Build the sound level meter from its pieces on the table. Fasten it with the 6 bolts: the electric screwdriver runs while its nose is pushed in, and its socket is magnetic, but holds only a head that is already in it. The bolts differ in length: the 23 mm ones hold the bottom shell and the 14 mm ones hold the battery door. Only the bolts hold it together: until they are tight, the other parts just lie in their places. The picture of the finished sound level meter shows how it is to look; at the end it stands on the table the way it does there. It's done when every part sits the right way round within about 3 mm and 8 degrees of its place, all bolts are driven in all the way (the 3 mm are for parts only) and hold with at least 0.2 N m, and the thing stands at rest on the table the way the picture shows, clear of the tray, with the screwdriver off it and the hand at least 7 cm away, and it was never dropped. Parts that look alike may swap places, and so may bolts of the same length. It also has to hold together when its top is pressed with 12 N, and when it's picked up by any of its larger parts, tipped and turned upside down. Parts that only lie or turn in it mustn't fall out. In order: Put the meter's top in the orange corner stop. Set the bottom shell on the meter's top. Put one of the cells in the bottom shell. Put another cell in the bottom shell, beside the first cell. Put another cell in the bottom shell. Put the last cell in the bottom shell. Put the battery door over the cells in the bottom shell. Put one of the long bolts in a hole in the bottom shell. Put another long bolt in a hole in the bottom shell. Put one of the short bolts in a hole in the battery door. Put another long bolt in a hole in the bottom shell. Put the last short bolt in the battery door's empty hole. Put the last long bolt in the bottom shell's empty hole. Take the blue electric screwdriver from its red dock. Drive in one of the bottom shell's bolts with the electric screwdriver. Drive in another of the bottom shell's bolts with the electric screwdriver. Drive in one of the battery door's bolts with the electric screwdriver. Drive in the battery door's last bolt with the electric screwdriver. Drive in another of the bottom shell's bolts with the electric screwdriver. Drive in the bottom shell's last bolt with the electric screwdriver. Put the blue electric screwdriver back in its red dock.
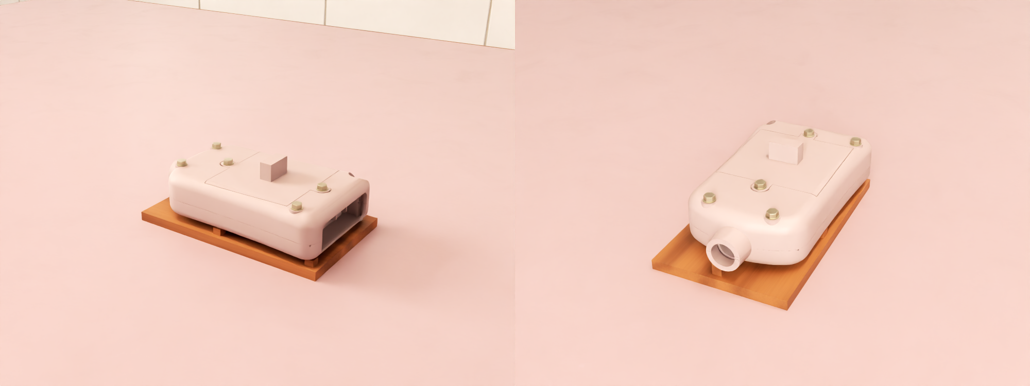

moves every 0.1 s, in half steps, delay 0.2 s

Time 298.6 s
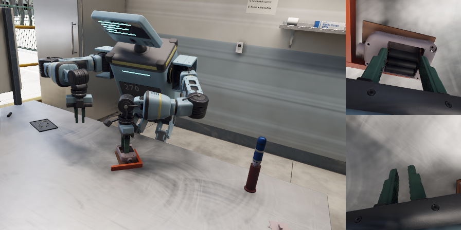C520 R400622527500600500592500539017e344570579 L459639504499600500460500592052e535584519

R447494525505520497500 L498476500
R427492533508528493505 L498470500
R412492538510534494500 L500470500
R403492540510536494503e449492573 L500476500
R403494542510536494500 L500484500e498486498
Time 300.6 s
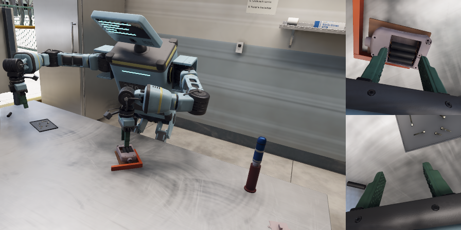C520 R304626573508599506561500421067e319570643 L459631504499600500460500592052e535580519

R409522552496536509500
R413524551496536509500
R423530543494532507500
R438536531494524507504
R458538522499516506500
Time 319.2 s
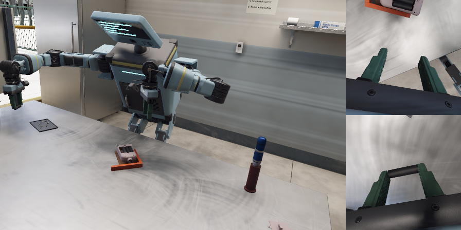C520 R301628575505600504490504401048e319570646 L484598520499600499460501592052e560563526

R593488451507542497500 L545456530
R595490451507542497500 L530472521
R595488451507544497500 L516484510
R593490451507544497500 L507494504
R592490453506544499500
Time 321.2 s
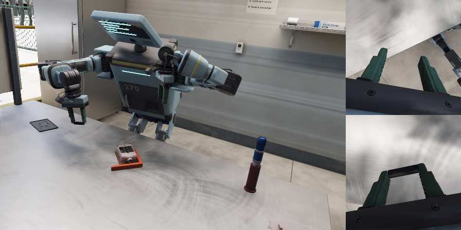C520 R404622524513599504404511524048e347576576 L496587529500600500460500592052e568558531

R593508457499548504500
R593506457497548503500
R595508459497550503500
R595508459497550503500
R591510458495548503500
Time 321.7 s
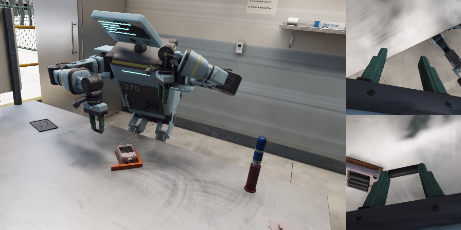C520 R430625513509600498424508565048e369575562 L496587529500600500460500592052e568558531

R584514463495544503500
R572520469495538503500
R554526477496528501500
R532526486498518500500
R511522494
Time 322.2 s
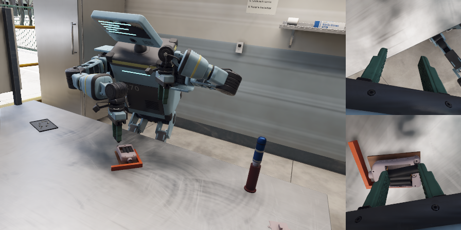C520 R454630503504600492458509590048e393576556 L496587529499600500460500592052e568558531

R502516498
R500508500
hold
hold
hold
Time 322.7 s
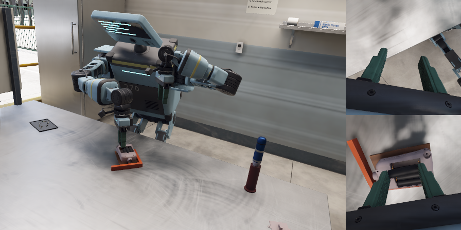C520 R456633502504600492461509591048e395578556 L496587529499600500460500592052e569558531

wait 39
R500504500
R500510500
R500516498498500502500
R500520498
R500520500
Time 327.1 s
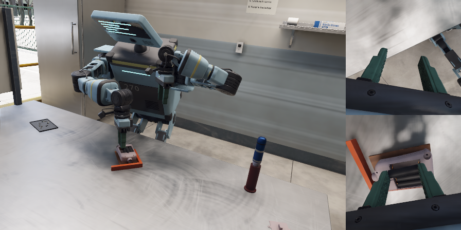C520 R456636502503600491461509591048e395579556 L496587529499600500460500592052e569558531

R500516500
R500512502
R499506504
R497504503502500500500
R497504503506500501500
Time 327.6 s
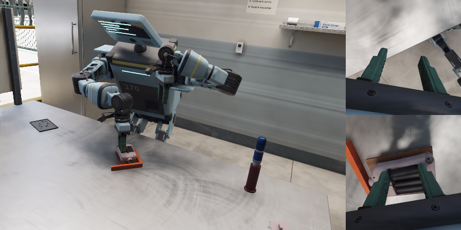C520 R455639502503600491461510591048e395581557 L496587529499600500460500592052e569558531

R498502502507500504500
R500502502507500504500
R500502502507500504500
R500502500507500504500
R500502500
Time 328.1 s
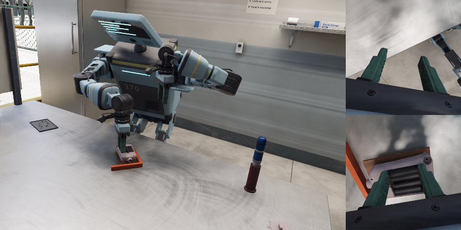C520 R455639503501600498460502592048e398580556 L496587529499600500460500592052e569558531

R500504500502500500500
hold
hold
R500504500
R498504500502500500514
R498504500502500500505
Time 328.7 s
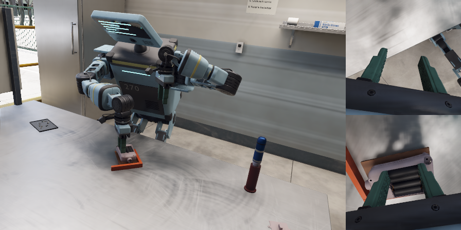C520 R455640503500600500460500592048e400580556 L496587529499600500460500592052e569558531

R500504500
hold
hold
hold
hold
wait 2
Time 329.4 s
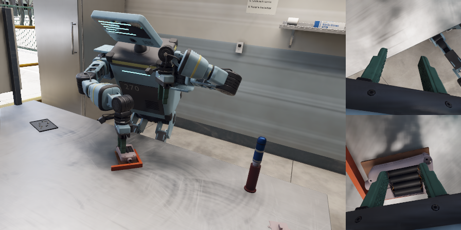C520 R455640503500600500460500592053e400580556 L496587529499600500460500592052e569558531

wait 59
L498498500
R500498502 L492492500
R500492502 L484482499
R498476502 L470468498e468468485
R491464502e486480497 L456454496e458446485
R476456507 L442442495
R460456516 L433434496e433434487
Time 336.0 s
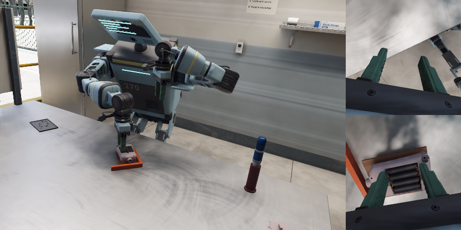C520 R454634503500600501460499592053e399577556 L488579528500600500460500592052e562551529

R439446515 L428424494
R423458524 L428428494e424440494
R412464526500500500500 L425430496
R408470529 L423432496
R416478527 L423434496
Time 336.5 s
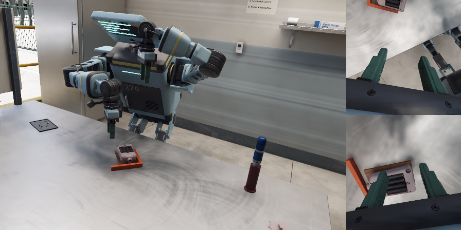C520 R437623508500600500460500592053e379573558 L470560527500600500460500592052e542535526

R427484523 L424434494e415452512
R447490519 L424436494
R466494513 L421438495
R484500507 L419444495e408456535
L419446495e411448550
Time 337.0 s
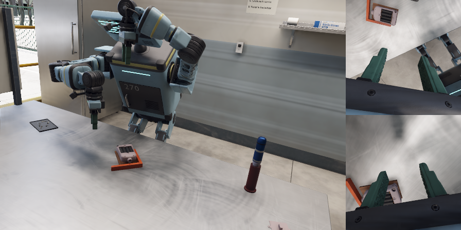C520 R420619514500600500460500592053e363571565 L449542525500600500460500592052e517523529

L425450496e418452556
L435456496e424460557
L454470496e440470548
L470482498
L486490497e480492518
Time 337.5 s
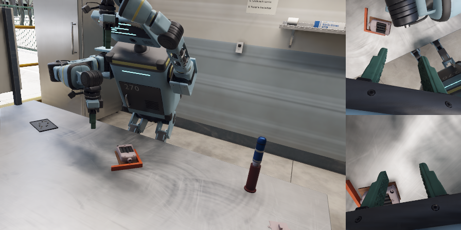C520 R419619514500600500460500592053e362571565 L429530524500600500460500592052e495512543

hold
hold
hold
hold
hold
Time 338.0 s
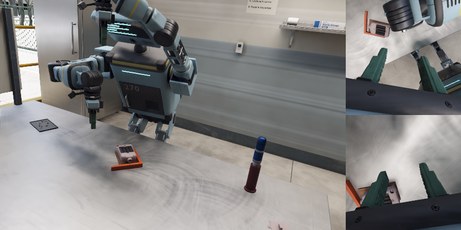C520 R419619514500600500460500592053e362571565 L428529524499600500460500592052e493511546

hold
B500501500
B500503500
B501505500
B501507500
B501508500
B502510500
B502512500
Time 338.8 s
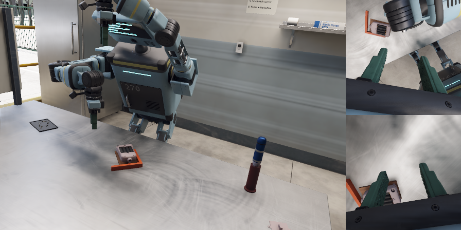C520 R422619513500600500460500592053e365571564 L431529523499600500460500592052e496511544

B502514500
B502516500
B502518500
L500500500 B503519500
B503520500
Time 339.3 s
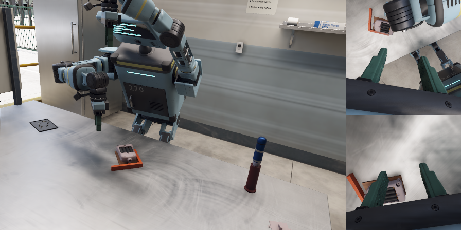C520 R428619510500600500460500592053e372571560 L437529520500600500460500592052e503511541

B503522500
B503524499
L502500500 B504526499
B504527500
B504528500
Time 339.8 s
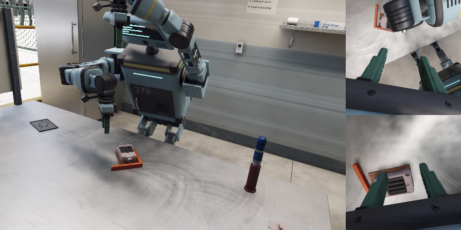C520 R439619505500600500461500592053e384571555 L448529515499600500461500592052e514511535

B504529500
B505531500
B505532500
B505533500
B505534500
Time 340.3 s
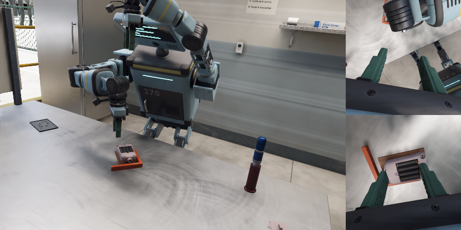C520 R453619498500600500461500592053e398571548 L463529507500600500461500592052e529511528

B505535500
B505536499
B505537499
B505538500
B506539500
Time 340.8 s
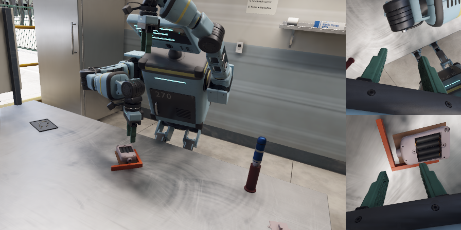C520 R471619489500600500461500592053e416571539 L480529499499600500461500592052e546511519

B506539500
B506539500
B505540500
B505540499
B506540499
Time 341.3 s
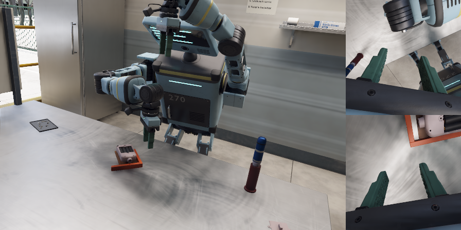C520 R492619478500600500461500592053e435571530 L501529488500600500461500592052e566511510

B506541500
B506541500
B506541500
B506540500
B506540500
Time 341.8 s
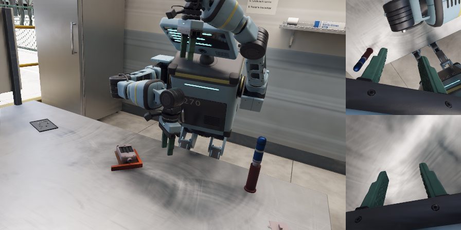C520 R510619470500600500461500592053e456571520 L519529479499600500461500592052e586511500

B506540500
B506540499
B505539499
B505539500
B505538500
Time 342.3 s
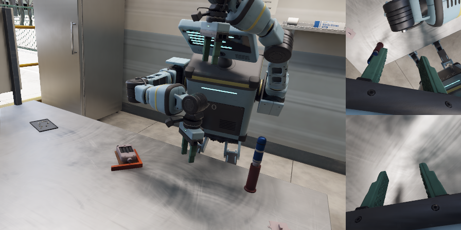C520 R530619460500600500461500592053e475571510 L539529469499600500461500592052e605511490

B506537500
B506537500
B505536500
B505535500
B505534500
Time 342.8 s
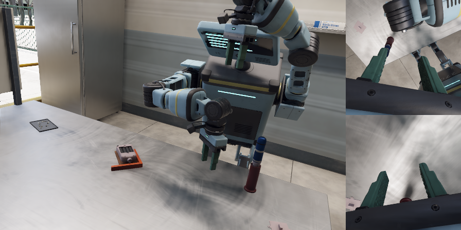C520 R548619451500600500461500592053e494571501 L558529460499600500461500592052e624511481

B505532499
B504531499
B504530500
B504529500
B504528500
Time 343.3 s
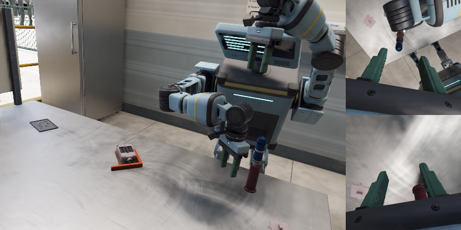C520 R564619443500600500461500592053e509571493 L574529452499600500461500592052e640511473

B504527500
B504525500
B503523500
B503521500
B503520500
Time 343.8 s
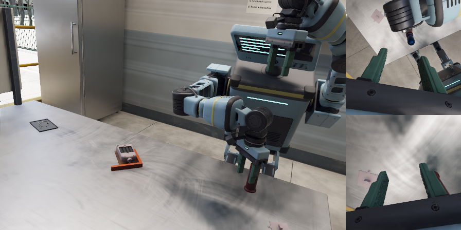C520 R579619435500600500461500592053e522571487 L588529445499600500461500592052e653511466

B503518500
B502517500
B502515500
B502513500
B502511500
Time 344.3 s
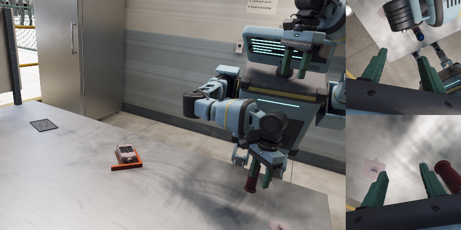C520 R587619431500600500461500592053e531571483 L596529441499600500461500592052e662511462

B501510499
B501508499
B501506500
B501504501
hold
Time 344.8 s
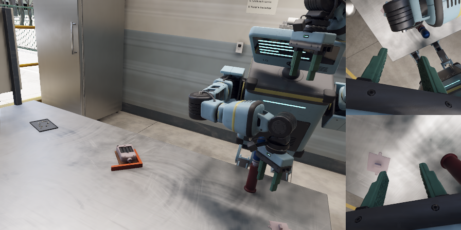C520 R592619429500600500461500592053e536571480 L601529439499600500461500592052e666511460

hold
hold
hold
hold
hold
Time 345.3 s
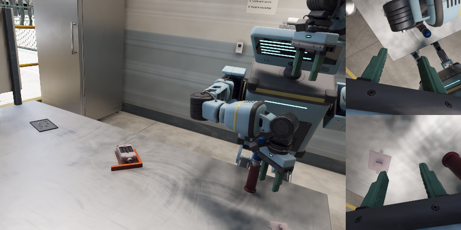C520 R592619429500600500461500592053e536571480 L602529438499600500461500592052e666511460

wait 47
R502498500498498500500
R508494502492494500500
R516488503483490502500
R527482508475482503500
R537476510466474505503
R543470509458470505500
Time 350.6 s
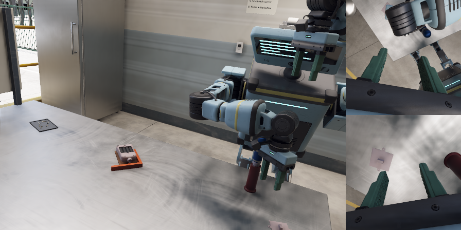C520 R595617429499600491456507589053e535570481 L602529438499600500461500592052e666511460

R545468508455466509494
R547470508457464511500
R546474504462462514490
R542484497469460518500
R534500487481460520493
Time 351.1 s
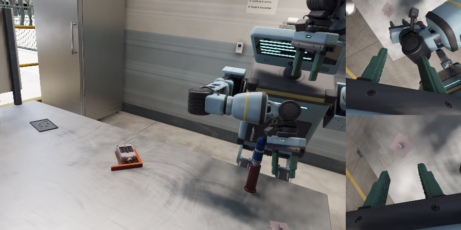C520 R607609432500589454430533563042e534566481 L602529438499600500461500592052e666511460

R520520476497460522500
R504540464516462522495e516496491
R491556457533466519500
R481562455542470515500
R475566456547474510500
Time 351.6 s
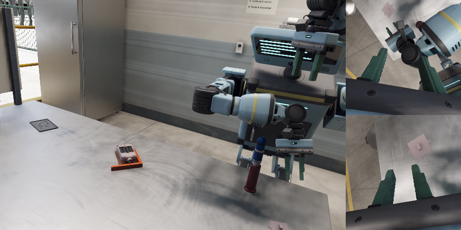C520 R612616424502589455406516529029e540565478 L602529438499600500461500592052e666511460

R472566459547478508500
R475566464542484505500
R478562471534488503503
R483556482522492501500
R492544492512496501500
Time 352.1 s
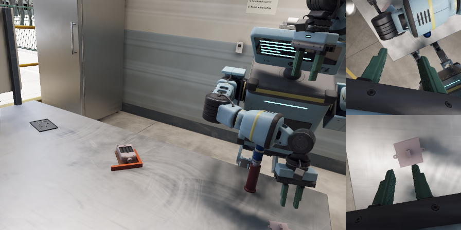C520 R606632414501600492401502515029e553573473 L602529438499600500461500592052e666511460

R497530497504498501500
R498518498500500502497
hold
R500502500498500500500
hold
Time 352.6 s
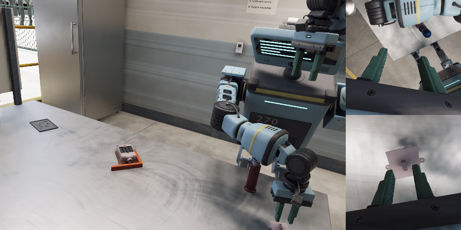C520 R604641412500600500401500512026e557577472 L602529438499600500461500592052e666511460

hold
hold
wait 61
R500500500500500500503
R500504500
R498510500500500500491
